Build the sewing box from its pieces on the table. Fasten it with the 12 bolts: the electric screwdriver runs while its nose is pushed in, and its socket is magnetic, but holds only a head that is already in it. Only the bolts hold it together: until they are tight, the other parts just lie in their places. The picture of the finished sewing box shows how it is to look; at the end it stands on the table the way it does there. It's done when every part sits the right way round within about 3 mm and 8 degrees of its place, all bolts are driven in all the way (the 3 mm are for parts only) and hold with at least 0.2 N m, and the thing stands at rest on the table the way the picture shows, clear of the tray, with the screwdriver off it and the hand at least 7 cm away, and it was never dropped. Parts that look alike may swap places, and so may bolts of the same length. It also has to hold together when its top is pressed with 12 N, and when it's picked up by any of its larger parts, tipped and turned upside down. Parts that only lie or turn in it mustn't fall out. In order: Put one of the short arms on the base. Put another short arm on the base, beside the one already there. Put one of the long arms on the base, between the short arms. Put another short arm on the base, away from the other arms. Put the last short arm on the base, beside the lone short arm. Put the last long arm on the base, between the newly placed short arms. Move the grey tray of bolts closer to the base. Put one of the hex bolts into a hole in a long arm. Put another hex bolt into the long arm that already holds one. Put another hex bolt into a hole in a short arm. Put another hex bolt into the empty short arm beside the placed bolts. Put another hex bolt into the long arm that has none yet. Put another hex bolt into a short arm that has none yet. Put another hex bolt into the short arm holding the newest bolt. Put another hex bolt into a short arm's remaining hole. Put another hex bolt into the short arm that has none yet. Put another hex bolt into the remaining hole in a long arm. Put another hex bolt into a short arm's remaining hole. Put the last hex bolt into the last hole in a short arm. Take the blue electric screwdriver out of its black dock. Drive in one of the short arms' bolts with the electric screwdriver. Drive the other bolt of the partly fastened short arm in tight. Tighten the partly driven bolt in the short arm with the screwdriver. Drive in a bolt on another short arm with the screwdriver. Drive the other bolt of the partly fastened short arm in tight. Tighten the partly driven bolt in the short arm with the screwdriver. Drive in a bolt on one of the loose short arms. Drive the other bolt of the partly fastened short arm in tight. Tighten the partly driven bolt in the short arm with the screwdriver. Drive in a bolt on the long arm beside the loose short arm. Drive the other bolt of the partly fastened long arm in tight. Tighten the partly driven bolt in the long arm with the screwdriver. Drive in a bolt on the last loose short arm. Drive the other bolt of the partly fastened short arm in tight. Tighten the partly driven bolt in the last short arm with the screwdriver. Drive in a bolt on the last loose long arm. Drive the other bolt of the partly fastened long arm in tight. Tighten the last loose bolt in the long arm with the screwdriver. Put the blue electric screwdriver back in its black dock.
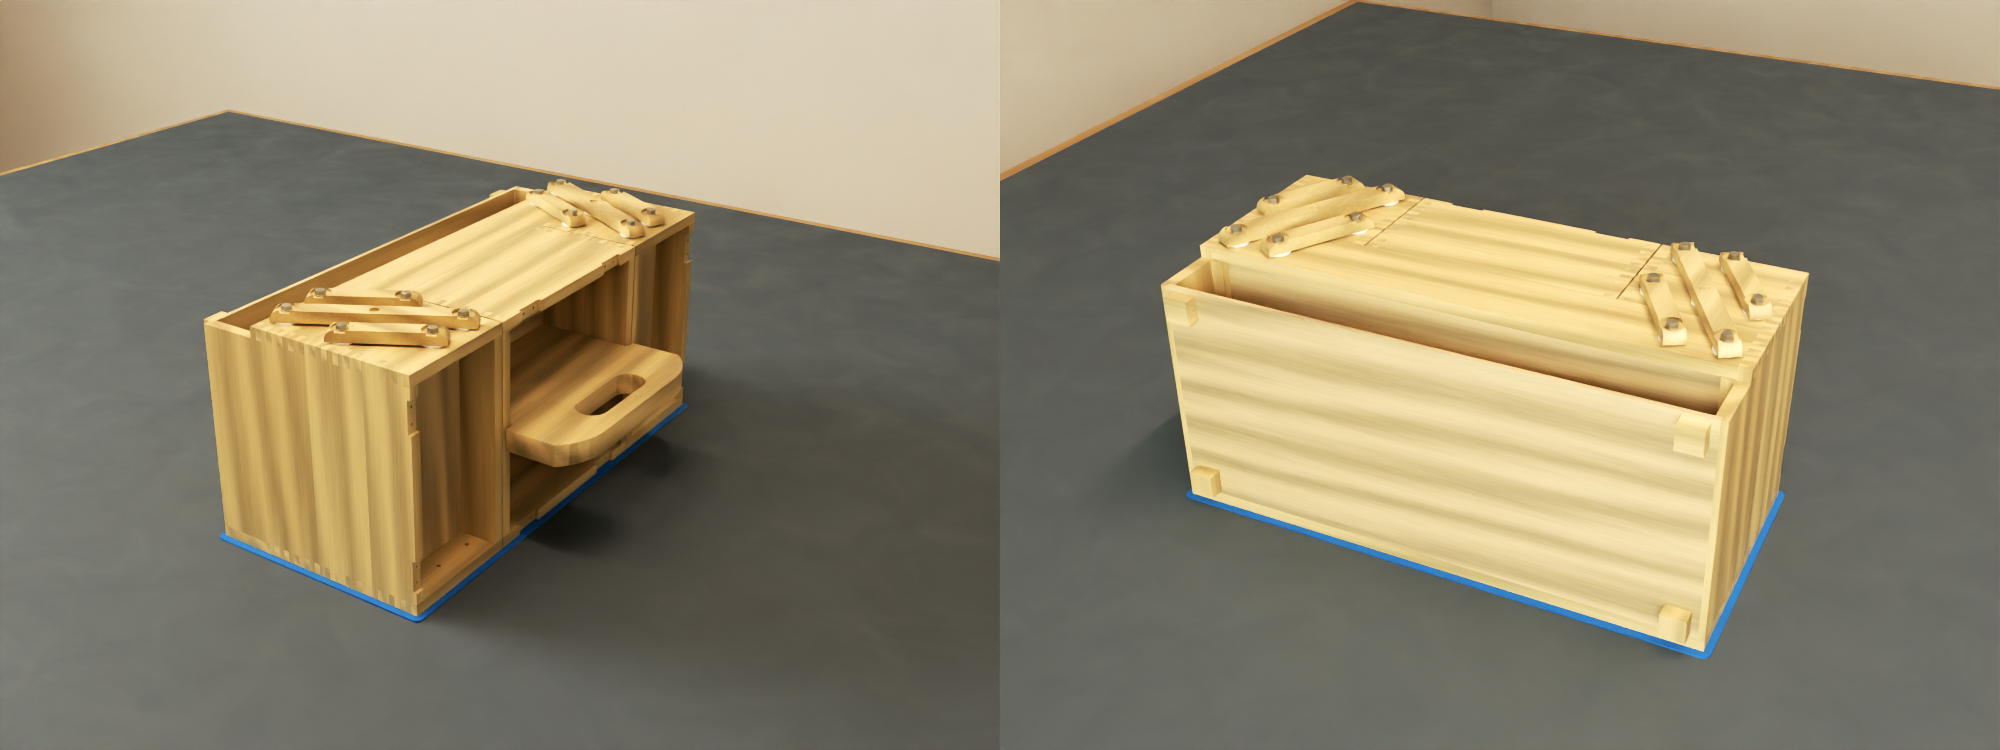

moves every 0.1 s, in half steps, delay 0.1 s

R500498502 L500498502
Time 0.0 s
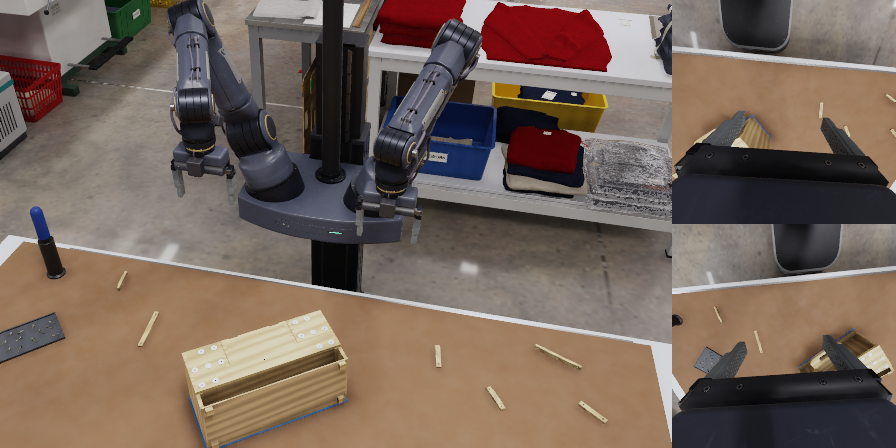C539 R429719545500600500598500479110e415644621 L530730527500600501598501479110e567644591

hold
hold
hold
R502500502
L502500502
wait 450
B500504500
B500515500
B500529500
B500542500
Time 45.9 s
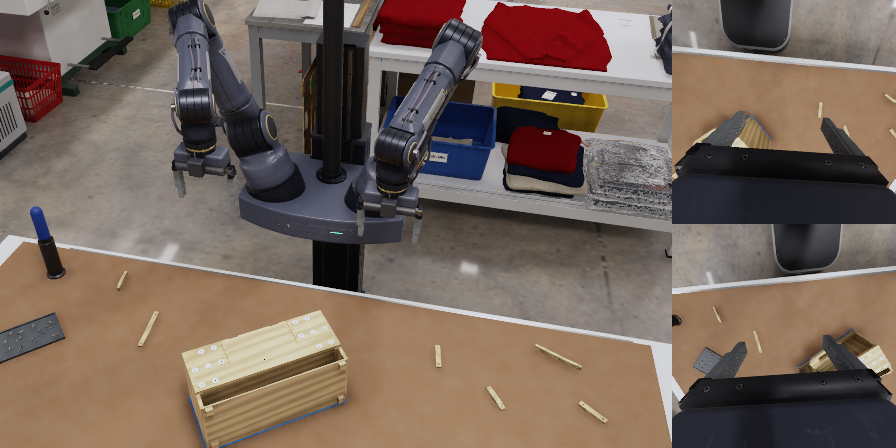C539 R432719545500600500598500479110e421644620 L533730526500600501598500479110e573644589

B499553500
B499559500
B500561500
B500561500
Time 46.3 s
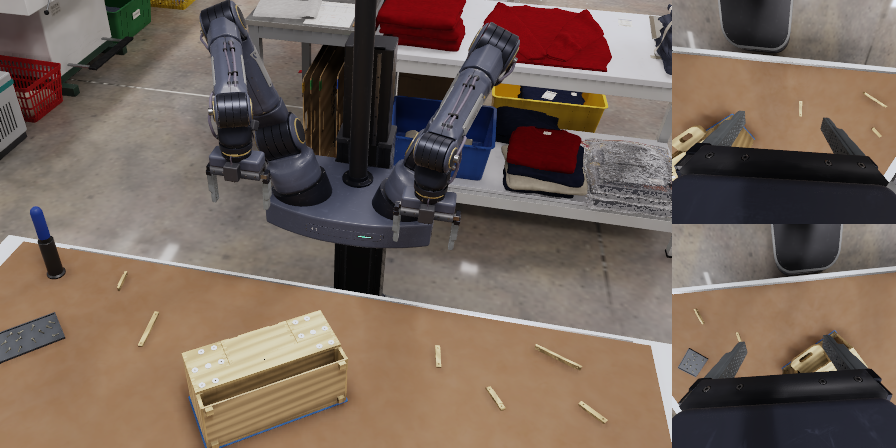C539 R452719541500600500598500479110e438644616 L553730522500600501598501479110e590644586

B500553500
B499545500
B500532500
B500518500
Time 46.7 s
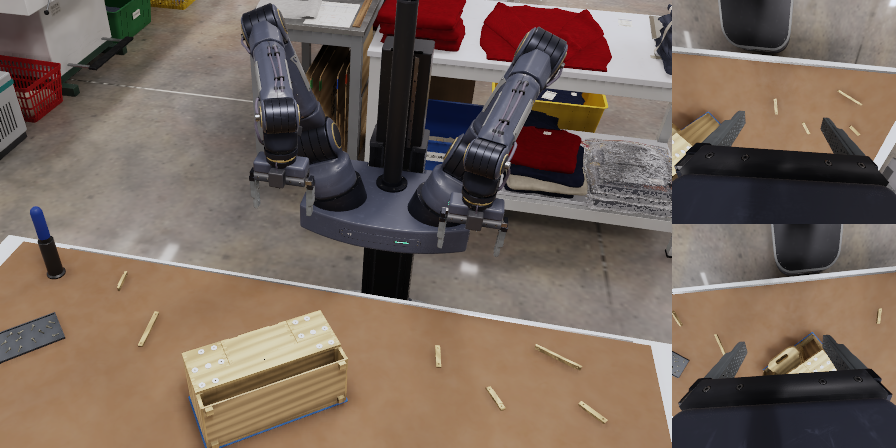C539 R477719535500600500598500479110e464644611 L578730517499600501598501479110e615644581

hold
hold
hold
hold
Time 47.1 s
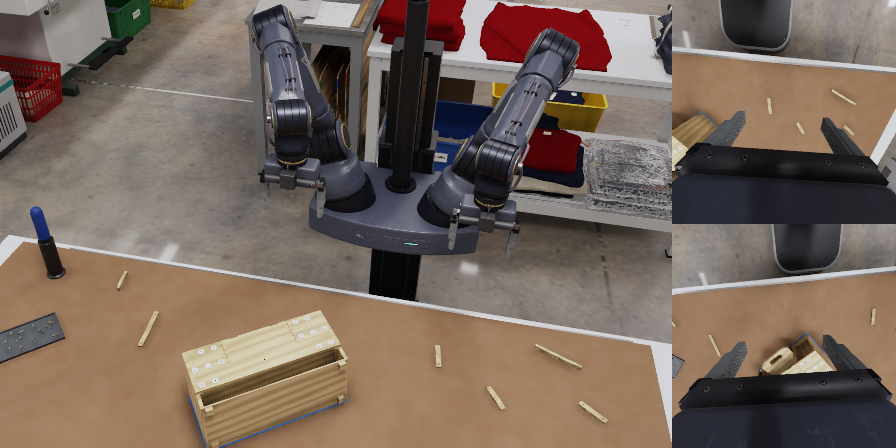C539 R478719535500600500598500479110e465644611 L580730516500600501598500479110e617644580

hold
hold
hold
hold
hold
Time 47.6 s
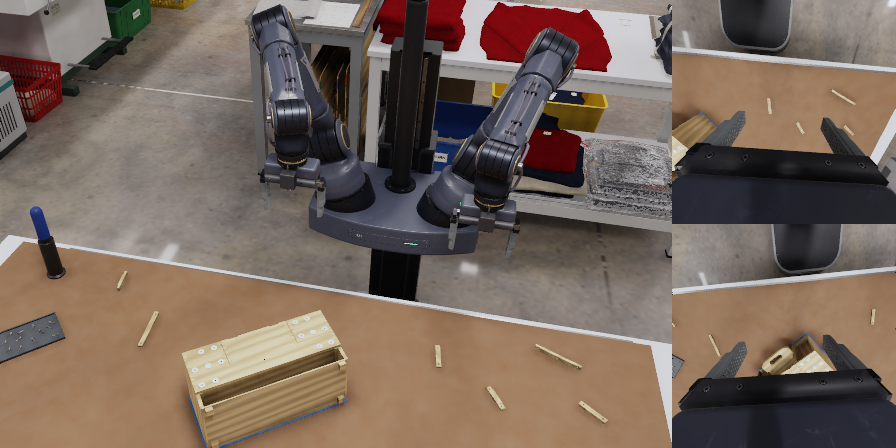C539 R479719535500600500598500479110e465644611 L580730516500600501598501479110e617644580

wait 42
L502500500
L503500494500498500460
L506506479500494500460
L509514461500490500460
L515526442500486500500
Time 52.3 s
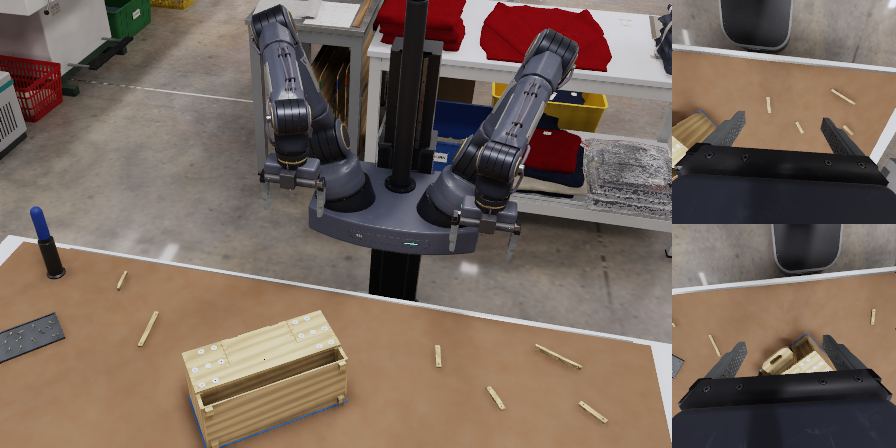C539 R479719535500600500598500479110e465644611 L581731513500600501598501482110e615644576

L518538426500482500500
L521548420498480500460
L520554422498478500460
L522562427498478500460
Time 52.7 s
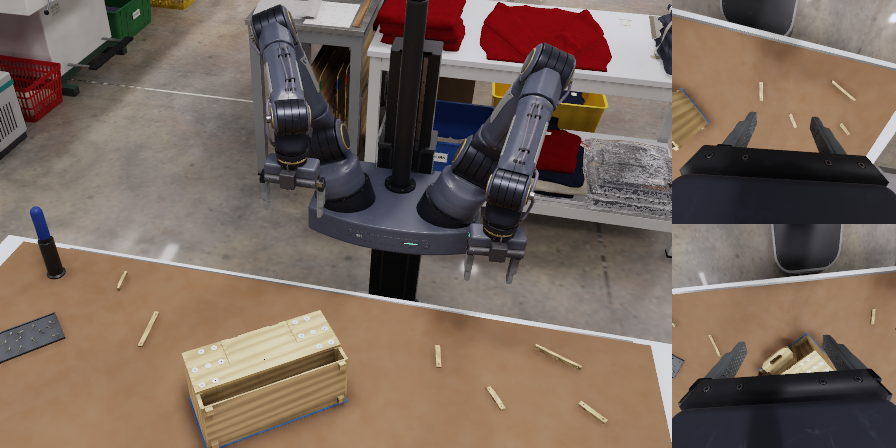C539 R479719535500600500598500479110e465644611 L584740497500600501600500495063e610649561

L520570433498478500500
L517576440498478500500
L514582446498478500500
L513584453498478500500
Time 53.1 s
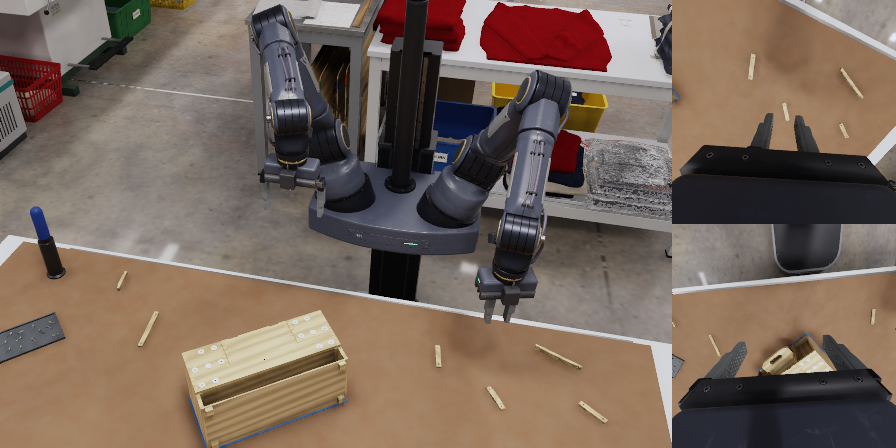C539 R479719535500600500598500479110e465644611 L588755483500600501599500511030e606658546

L514590458498478502500
L513590464498478502500
L512588470498478500500
L508580479498482500500
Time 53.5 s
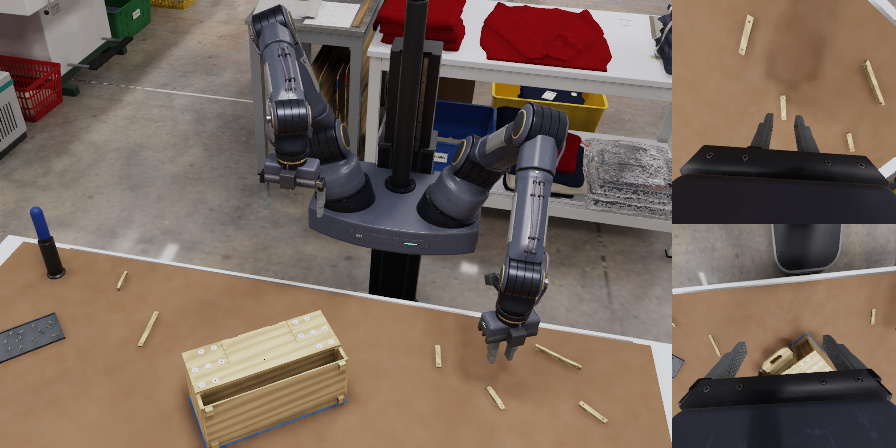C539 R479719535500600500598500479110e465644611 L591775474499600501596501527030e603669533

L506574487500486500500
L503554494500492500500
L500538498
L498522500498498500500
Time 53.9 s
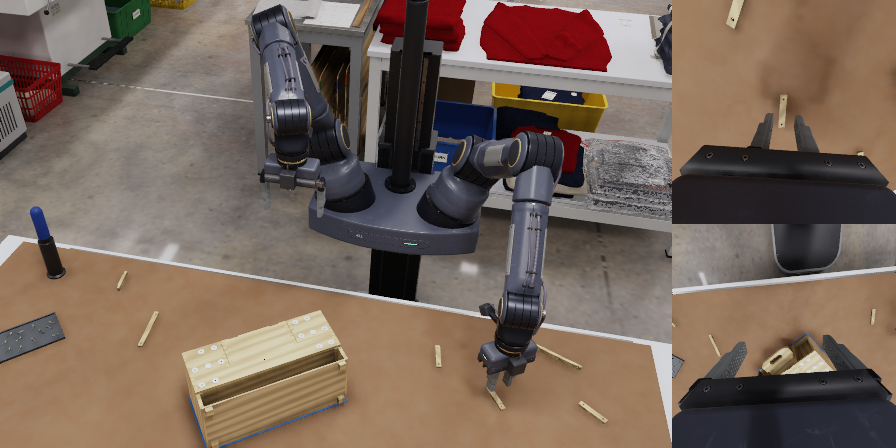C539 R479719535500600500598500479110e465644611 L592789471499600501593500536030e602677527

L500508500
hold
L500498502
hold
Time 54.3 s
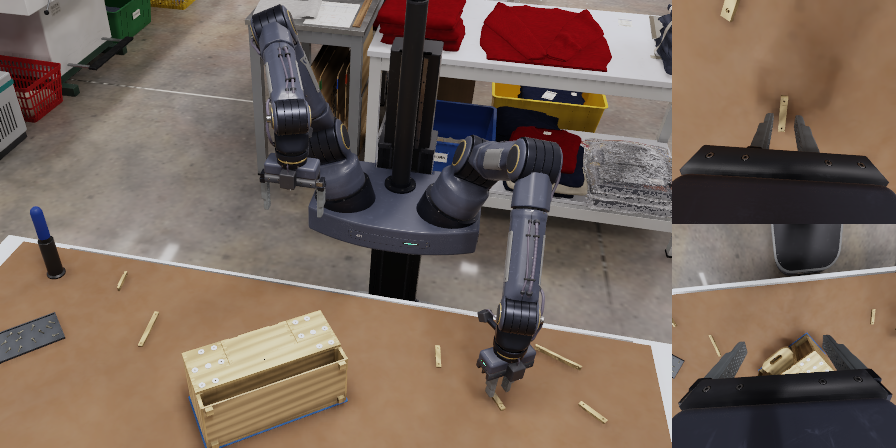C539 R479719535500600500598500479110e465644611 L592791470500600501593500537030e602678526

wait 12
L500502500
L500506500
L500512500
L500516500
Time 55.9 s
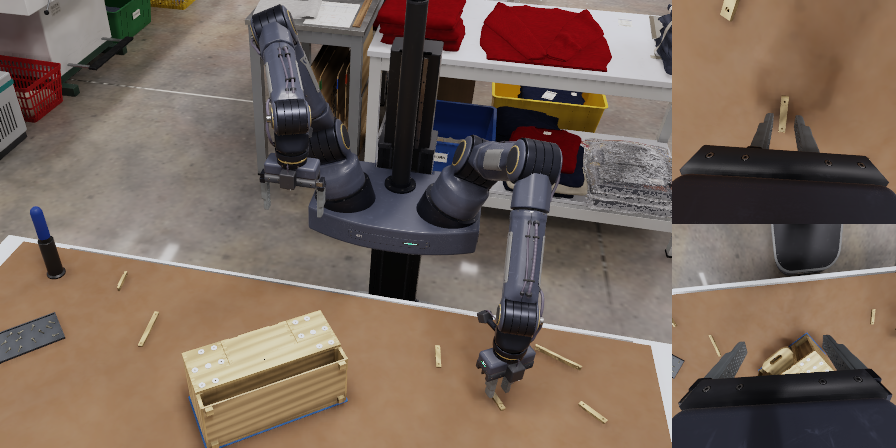C539 R479719535500600500598500479110e465644611 L592792470500600501593500537030e601679526

L500518500
L500518502
L500514502
L500508502
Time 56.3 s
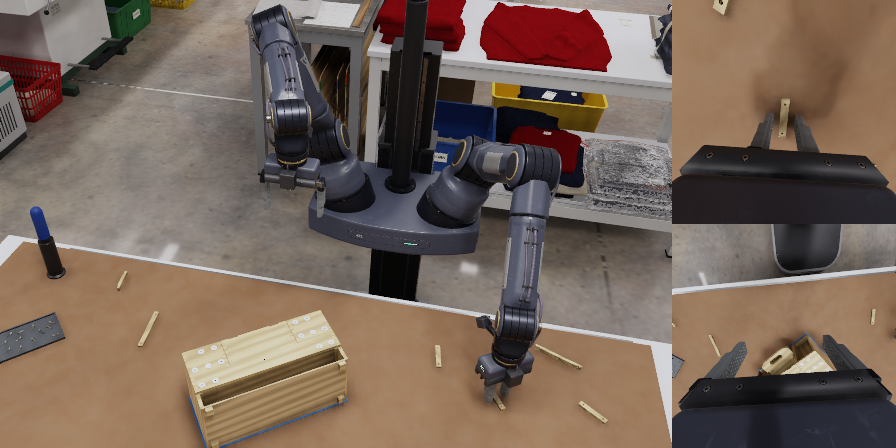C539 R479719535500600500598500479110e465644611 L591796470499600501593500537030e601682524

hold
hold
L500498502500500500470
hold
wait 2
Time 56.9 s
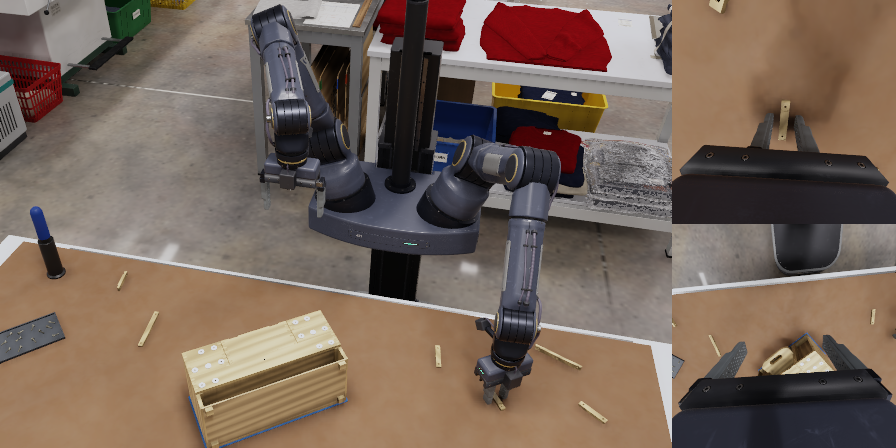C539 R479719535500600500598500479110e465644611 L591797470500600501593500537030e601682524

hold
hold
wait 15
R499498504 L502496502
R495496505 L502492502
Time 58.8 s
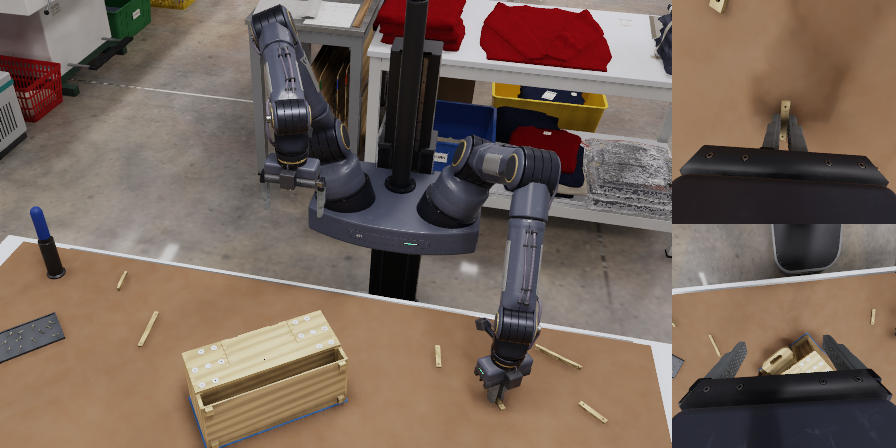C539 R479719535500600500598500479110e465644611 L591797470500600501593500537010e601682524

R486490510500504500500 L500482502
R474482518500508500500 L496470501
R458476531500510500500 L487454502500498500500
R441478542500512500500 L477438506500494500500
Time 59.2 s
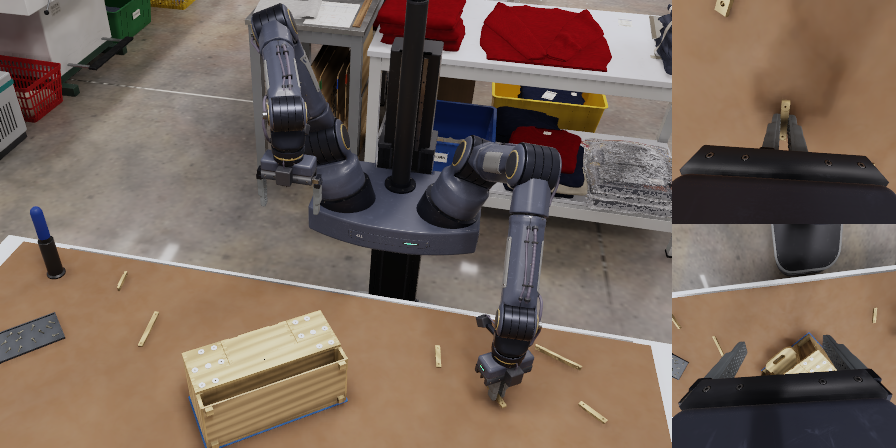C539 R475716537500600500597500475110e465644616 L591793470500600501593500537010e601678526

R429486552500516500500 L464426508500490500500
R425500555500518500500 L453424510500488500500
R425514553500518500500 L441424512500486500500
R432526549500516500500 L432430514500486500500
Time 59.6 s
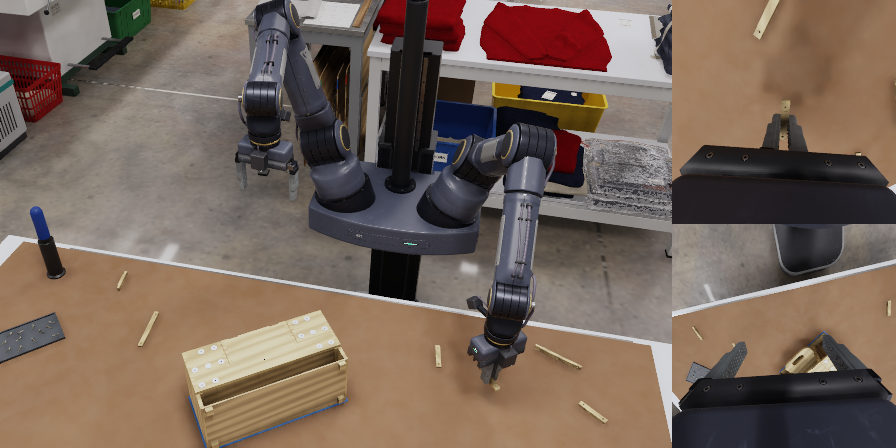C539 R460715548500600500593500464110e467644626 L583777472499600500590500544010e596669533

R446532541500514500500 L424434515502486500500
R460532531500512502500 L420438516502486500500
R476524518502508502500 L419446518500486502500
R488512510 L419452520500486502500
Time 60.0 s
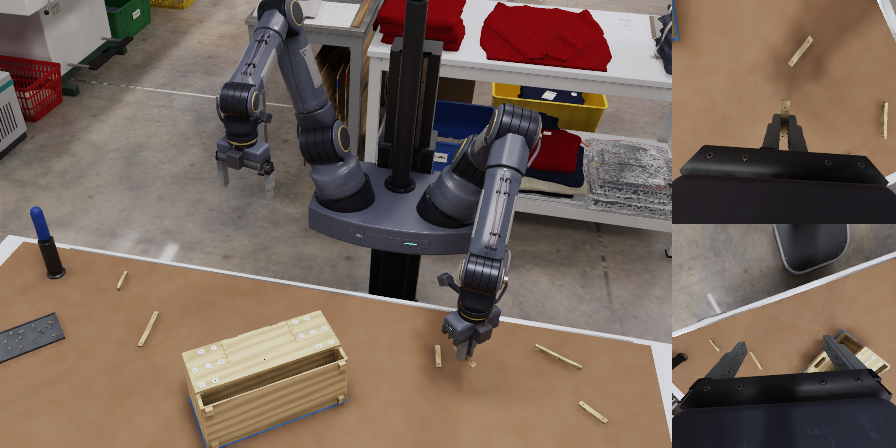C539 R450721555501600500590499456110e468644629 L568765474500600501586500552010e590664537

R497504506 L415458519500486500500
L411464520500486500500
L405466521500486500500
L407470520500486500500
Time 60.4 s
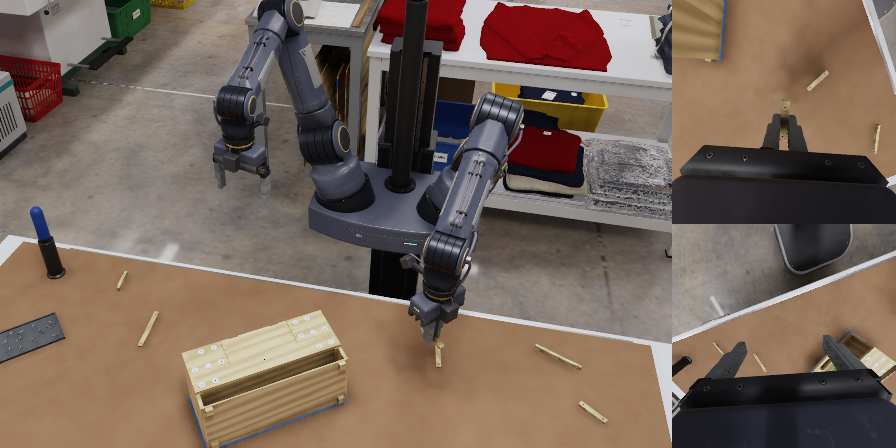C539 R448723556500600501589500454110e468644629 L548756479499600501579500561010e579661542

L405474519500486502500
L405480519500486502500
L407484520500486500500
L405486521500486500500
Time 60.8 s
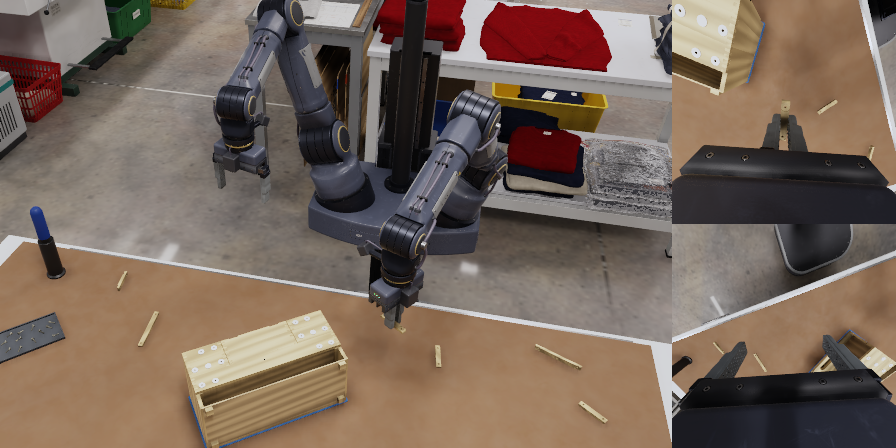C539 R448723556500600501589500454110e468644629 L530751483499600501573500568010e570662543

L405492521500486500500
L407498520500486502500
L409504518500486502500
L414510517500488502500
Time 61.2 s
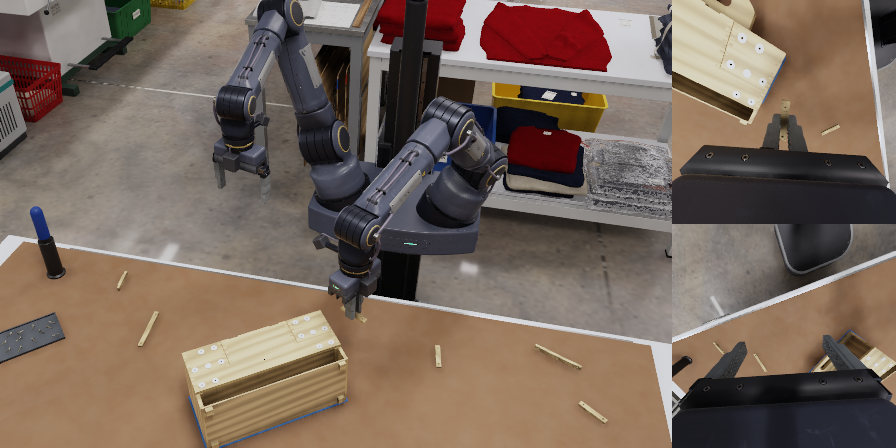C539 R448723556500600501589500454110e468644629 L509749487500600501565499576010e557668545

L428518515500490500500
L449524513500492500500
L470526509
L489522504500498502500
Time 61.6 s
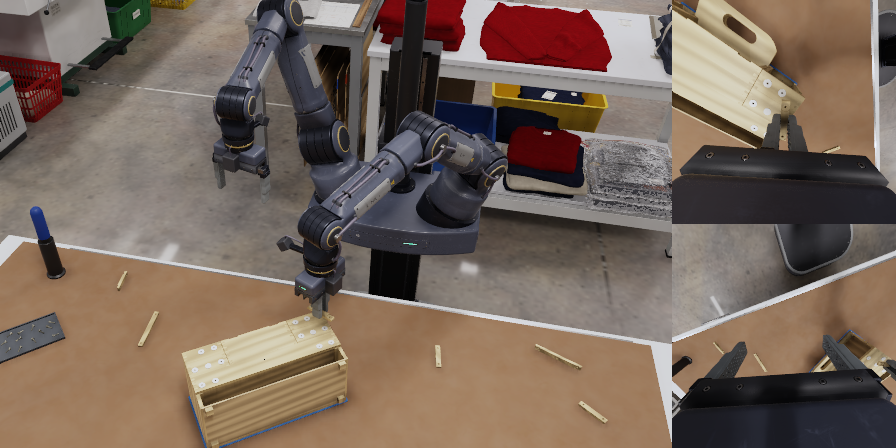C539 R448723556500600501589500454110e468644629 L492754490500600501559499581010e545677545

L498514502
L502508500
hold
hold
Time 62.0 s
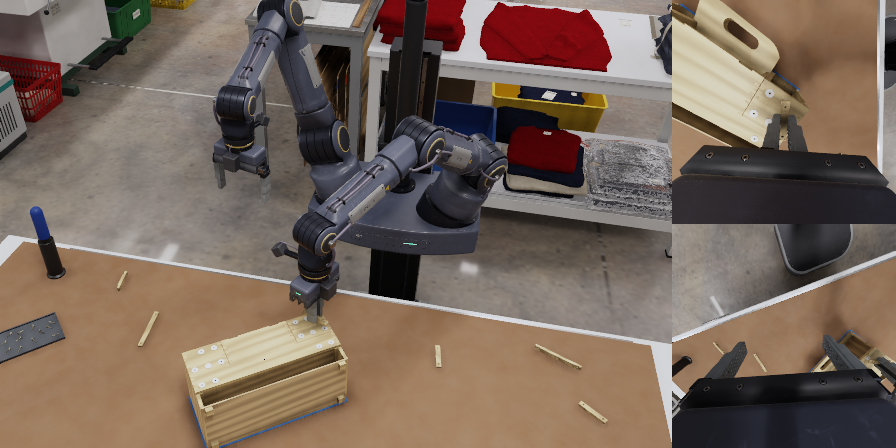C539 R448723556500600501589500454110e468644629 L491757490499600501558500581010e545678544

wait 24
L502500502
L502502502
L502506500498498500500
L504510501
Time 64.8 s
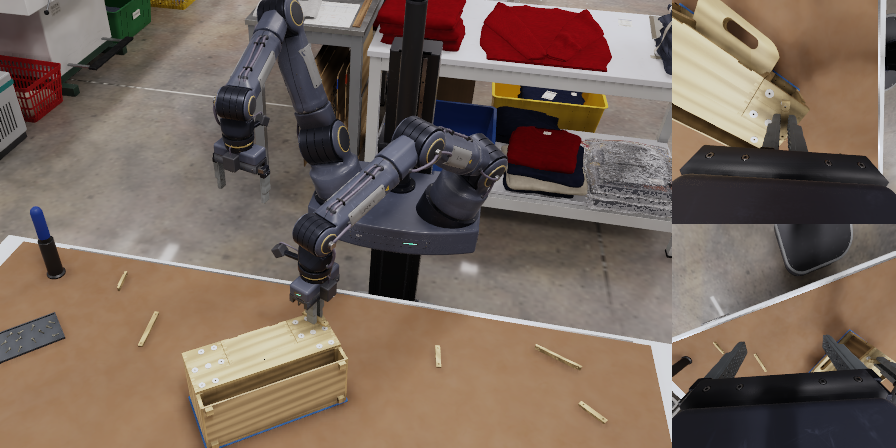C539 R448723556500600501589500454110e468644629 L491758490499600501558500581010e545678544

L504510501
L504508501
L502506500
L502504500
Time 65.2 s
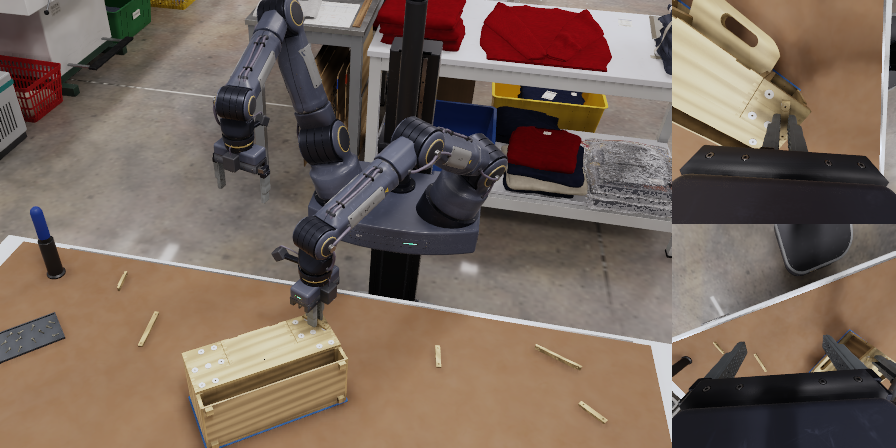C539 R448723556500600501589500454110e468644629 L492760490499600500558500582010e545679544

hold
hold
L504500503
hold
hold
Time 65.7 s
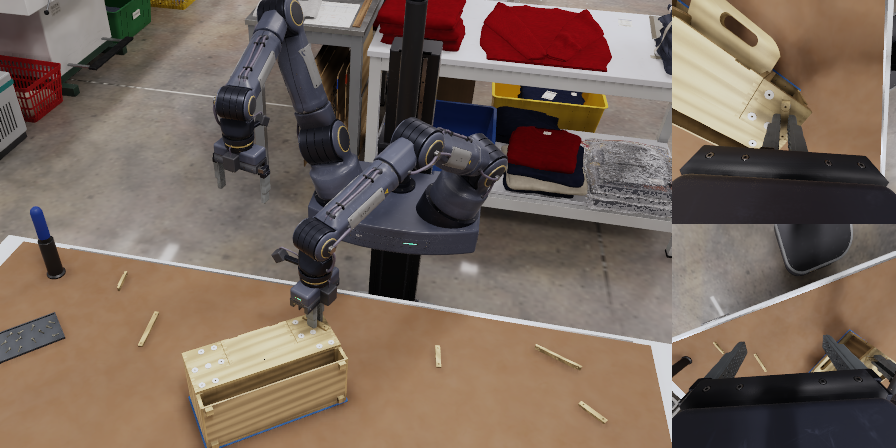C539 R448723556500600501589500454110e468644629 L492760490499600500558500582010e545679544

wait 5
L502500500500500500515
L502500500500500500507
hold
hold
L502500500
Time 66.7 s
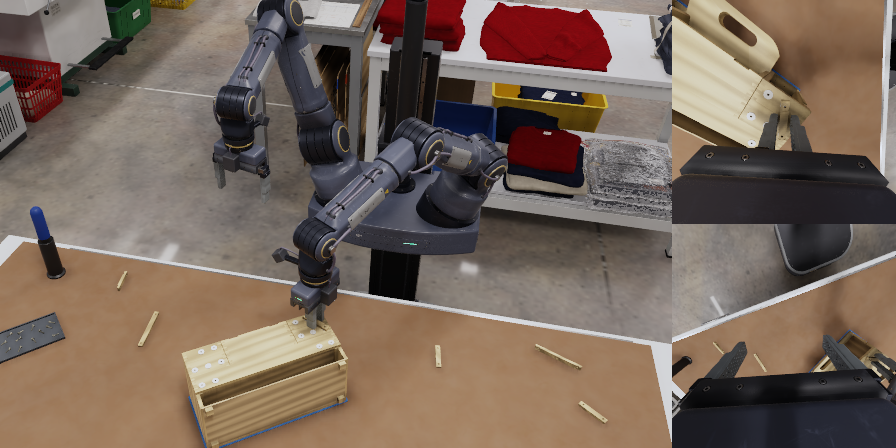C539 R448723556500600501589500454110e468644629 L492760490499600500558500582025e545679544

hold
hold
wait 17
L502496502
L504492503
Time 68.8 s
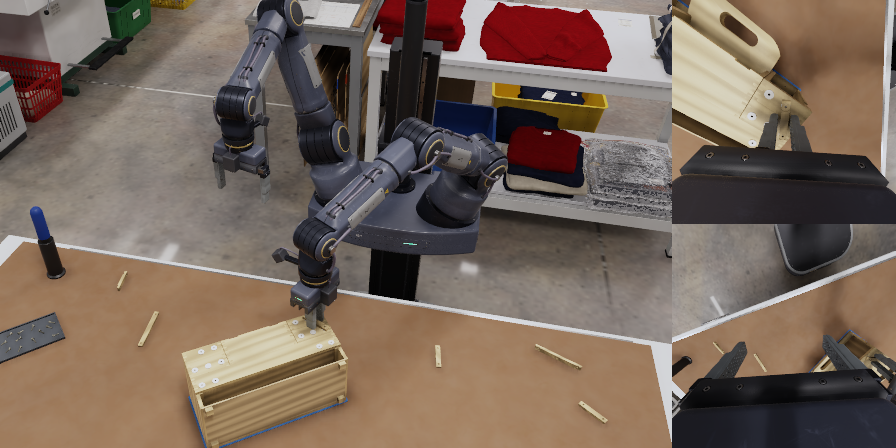C539 R448723556500600501589500454110e468644629 L492760490499600500558500582017e545679544

L506480501
L510466500500500500513
L527454497
L546448494500502500500
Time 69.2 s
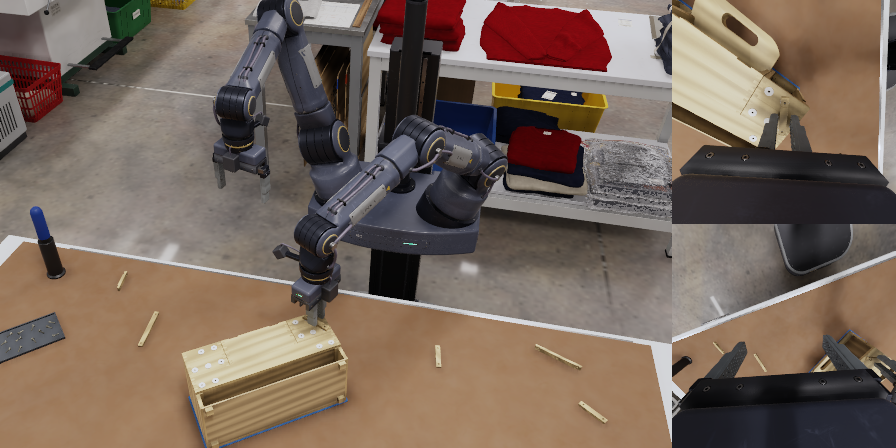C539 R448723556500600501589500454110e468644629 L493756490499600500558500582017e547676545

L569452488500504500500e553456500
L588458484500504500500
L601468482500504500500
L603480482500504500500
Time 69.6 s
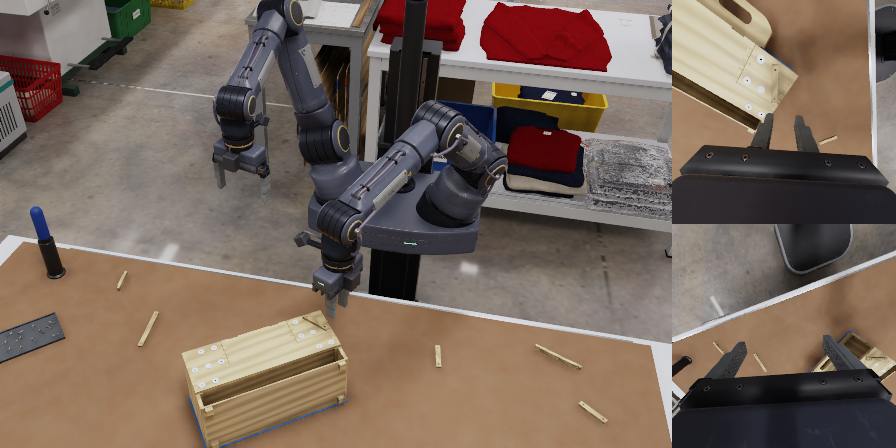C539 R448723556500600501589500454110e468643629 L509746487499600500560500580030e559666545

L603486480500504500500
L604490478500504500500
L603494480500504500500
L607496483500504500500
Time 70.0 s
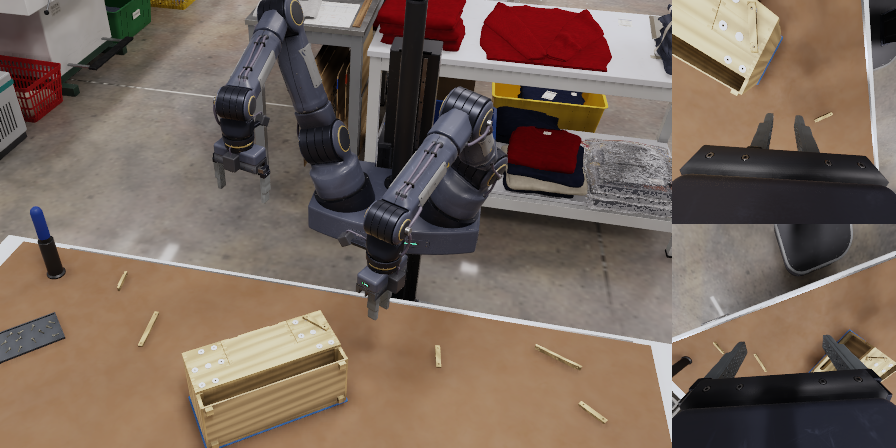C539 R448723556500600501589500454110e468643629 L530744482499600500562501578030e573660545

L605500483500504500500
L609504481500504498500
L607508483500506498500
L604510485
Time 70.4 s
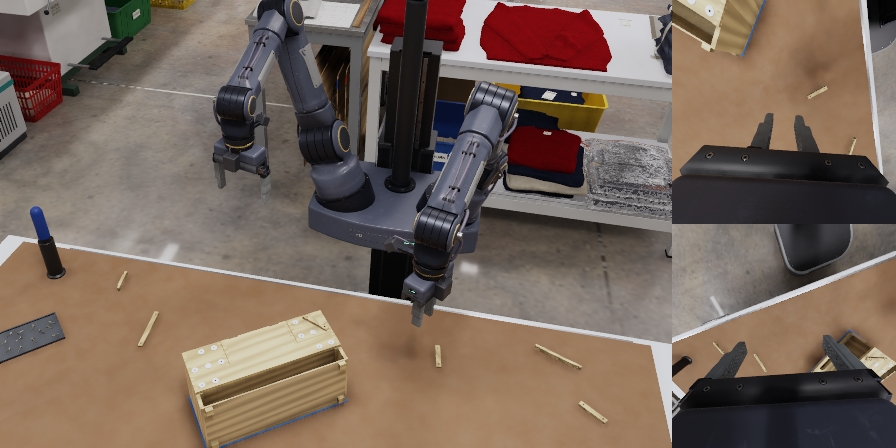C539 R448723556500600501589500454110e468643629 L552744477499600500565501576030e584657545

L604512485500504500500
L605512483500504500500
L603516482500504500500
L603518480500504500500
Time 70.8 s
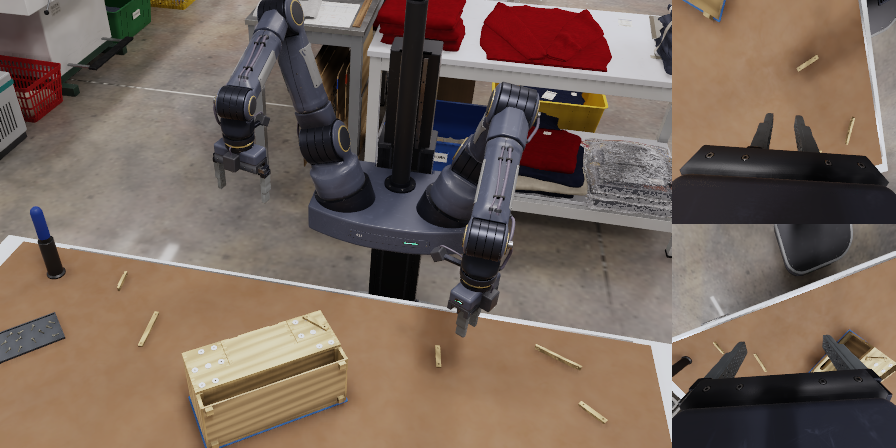C539 R448723556500600501589500454110e468643629 L574747473499600500567501574030e594658543

L601522480500504500500
L599526480500504500500
L599530481500504500500
L601532484498504498500
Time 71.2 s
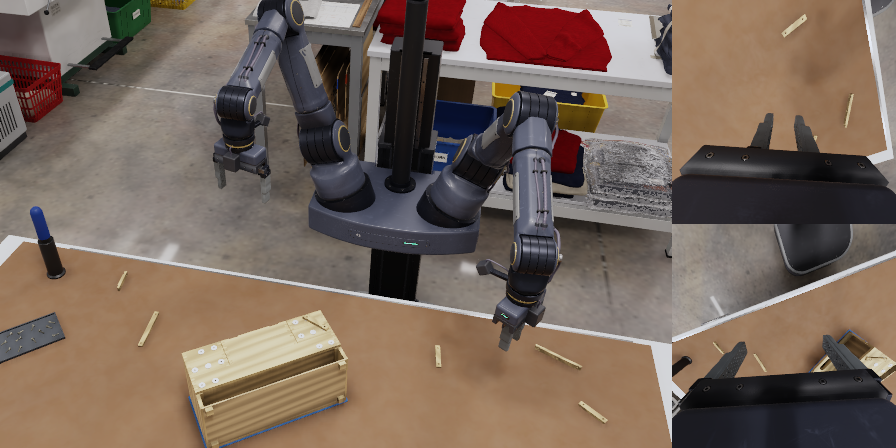C539 R448723556500600501589500454110e468643629 L596753468498600500569501572030e603662539

L601536484498504498500
L601542484500506500500
L597546483
L589548482500504500500
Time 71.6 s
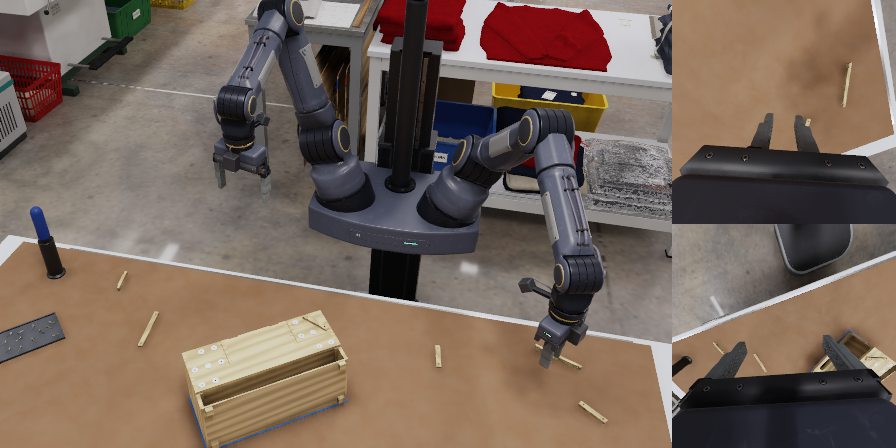C539 R448723556500600501589500454110e468643629 L615760465499600500572501570030e609667536

L584554483498504500500
L580560484498504500500
L574564487498504498500
L567568488500504498500
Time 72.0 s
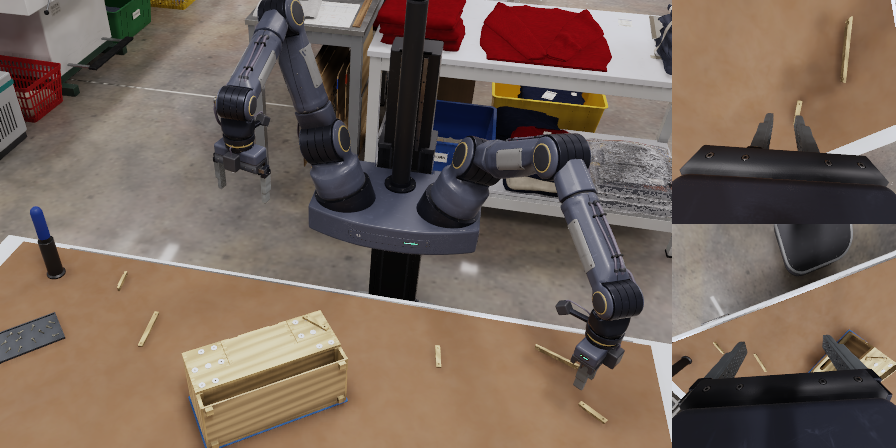C539 R448722556500600501589500454110e468643629 L633772460498600500574501568030e617679530

L555568490500504500500
L538562493
L521546496
L508530499
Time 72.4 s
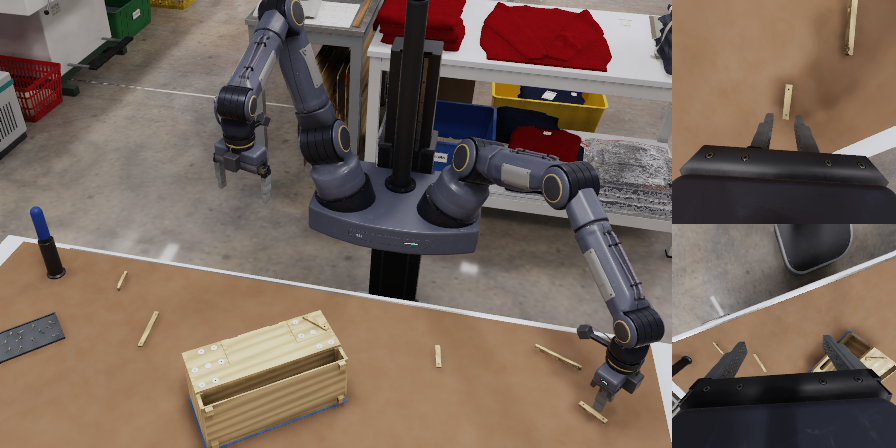C539 R448722556500600501589500454110e468643629 L645787458498600501575501566030e623694524

L502518500
L502508502
L500502502
hold
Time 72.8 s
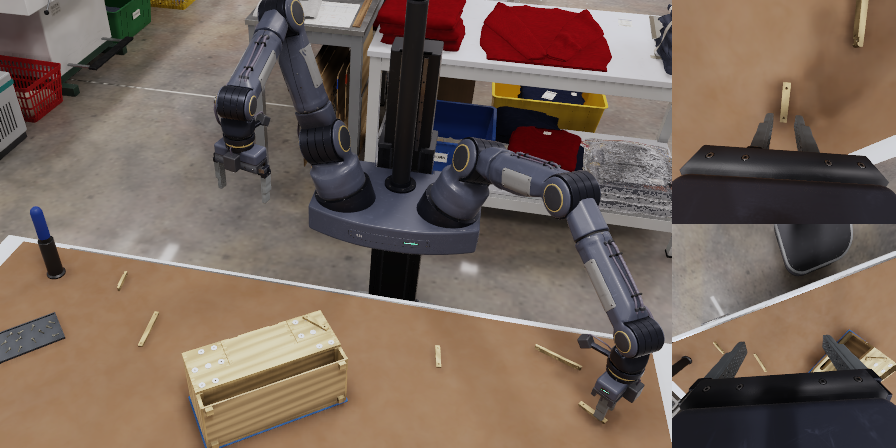C539 R448722556500600501589500454110e468643629 L646791457498600500575501566030e624696524

hold
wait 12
L500500502
L500502502
L502506502
